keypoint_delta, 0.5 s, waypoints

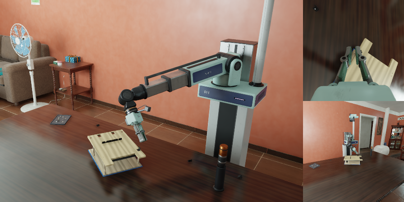R -26 664 1264, 41 75 -52, -48 -31 -82, 10. Base. Camera 792, 1 35 94, 100 -3 0

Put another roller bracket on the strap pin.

R535502483500514532542501533
